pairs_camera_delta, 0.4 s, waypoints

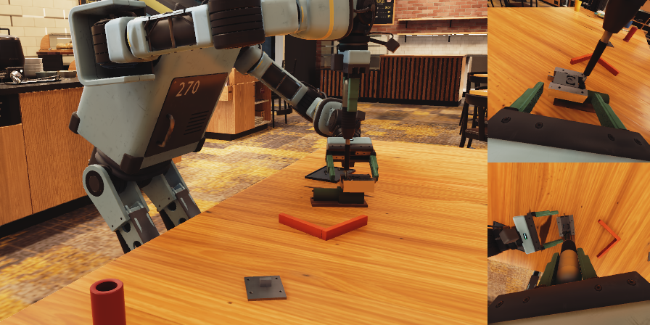R 240 -130 1090, -1 97 23, 5 23 -97, 32. L 267 31 1167, -5 66 -75, -100 -1 5, 92. Base. Camera 369, -1 -97 -24

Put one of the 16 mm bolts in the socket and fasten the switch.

R: position x=+0 y=-1 z=+0 grip=-32 | L: position x=-1 y=+7 z=-6 rotation rx=+0.1 ry=-0.4 rz=-0.2 grip=-40
